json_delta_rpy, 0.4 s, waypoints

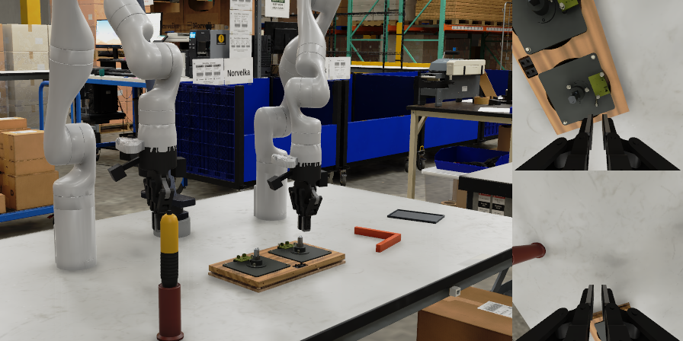R 380 -331 931, 0 0 -100, -94 35 0, 11. L 386 102 852, 0 0 -100, -94 35 0, 13. Camera 1469 -1156 1275, -69 70 -18, 71 71 1

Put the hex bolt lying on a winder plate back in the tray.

{"right": {"position": {"x": 0.0, "y": 0.1, "z": -0.1}, "rotation": {"roll": -0.1, "pitch": 0.0, "yaw": 0.0}}, "left": {"position": {"x": 1.4, "y": -0.3, "z": -39.7}, "rotation": {"roll": 0.0, "pitch": 0.0, "yaw": 2.9}}}
